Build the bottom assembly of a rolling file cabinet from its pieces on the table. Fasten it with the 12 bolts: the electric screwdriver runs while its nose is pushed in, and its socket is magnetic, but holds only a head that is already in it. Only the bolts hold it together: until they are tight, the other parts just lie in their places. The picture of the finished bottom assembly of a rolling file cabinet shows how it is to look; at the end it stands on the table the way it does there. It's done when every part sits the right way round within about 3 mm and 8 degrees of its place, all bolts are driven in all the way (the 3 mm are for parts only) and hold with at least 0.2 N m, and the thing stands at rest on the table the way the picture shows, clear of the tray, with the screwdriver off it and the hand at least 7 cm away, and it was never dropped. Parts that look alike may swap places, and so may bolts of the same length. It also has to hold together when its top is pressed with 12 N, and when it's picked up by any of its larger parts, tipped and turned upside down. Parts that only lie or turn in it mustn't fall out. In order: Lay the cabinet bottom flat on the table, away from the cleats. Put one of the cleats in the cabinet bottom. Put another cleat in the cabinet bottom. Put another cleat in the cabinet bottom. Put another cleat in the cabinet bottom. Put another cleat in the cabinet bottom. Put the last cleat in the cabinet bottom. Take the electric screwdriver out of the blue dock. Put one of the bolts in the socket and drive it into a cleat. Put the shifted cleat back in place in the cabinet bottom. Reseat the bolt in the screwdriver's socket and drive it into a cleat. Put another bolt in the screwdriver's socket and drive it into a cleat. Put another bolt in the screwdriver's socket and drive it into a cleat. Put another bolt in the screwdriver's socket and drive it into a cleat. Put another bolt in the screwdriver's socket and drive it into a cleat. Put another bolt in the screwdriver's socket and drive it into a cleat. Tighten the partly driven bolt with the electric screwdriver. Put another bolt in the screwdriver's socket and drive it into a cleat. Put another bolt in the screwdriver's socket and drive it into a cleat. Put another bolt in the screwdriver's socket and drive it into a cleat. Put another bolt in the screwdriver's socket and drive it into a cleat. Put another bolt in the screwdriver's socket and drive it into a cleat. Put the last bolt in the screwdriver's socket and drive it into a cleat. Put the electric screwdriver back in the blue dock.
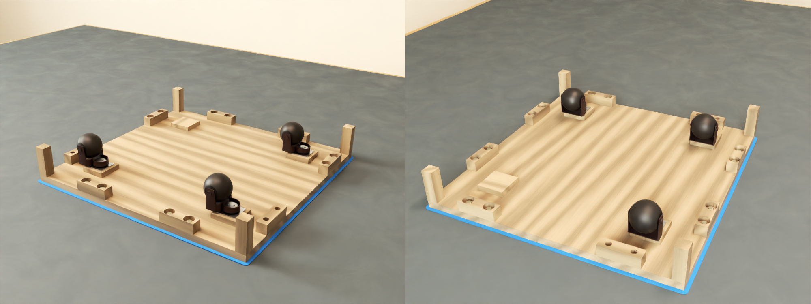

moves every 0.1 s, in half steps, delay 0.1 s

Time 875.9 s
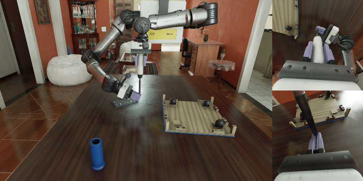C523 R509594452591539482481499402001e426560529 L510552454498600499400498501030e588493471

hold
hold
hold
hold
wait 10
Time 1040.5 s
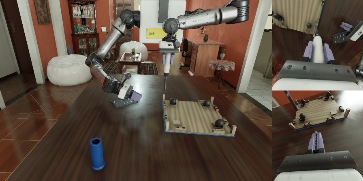C523 R510595452591537481480499402002e431566532 L544551465497600498400497500030e624489472

L424480474
L412492467500498500500
L407498464e405504495
L411498463500498500500
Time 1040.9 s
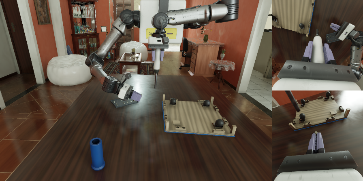C523 R510595452591537481480499402002e431566532 L529547459498600499400498499030e610488470

L418498468
L436500478499498502500
L461508484
L484510490
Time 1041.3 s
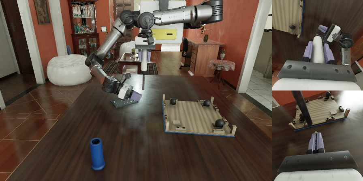C523 R509594451591537481480499402002e431567532 L513547453497600499400497498030e593490470

hold
hold
L500500500
hold
hold
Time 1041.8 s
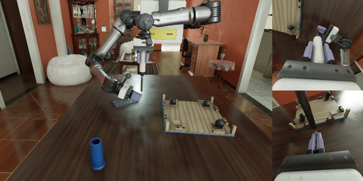C523 R510595452591537481480499402002e431567532 L512548453497600499400497498030e591491471

hold
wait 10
L500504500
L500512500
L498516499
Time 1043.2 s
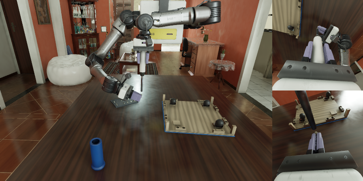C523 R510595452591537481480499402002e431567532 L512549453497600499400497498030e591491471

L498516499
hold
L500504500
R500498500
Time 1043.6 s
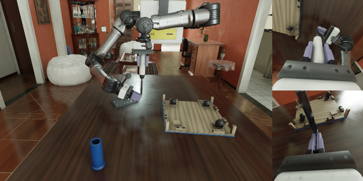C523 R510595452591537481480499402002e431567532 L512552453497600499400497498030e590493470

hold
hold
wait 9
L500502500
L500504500
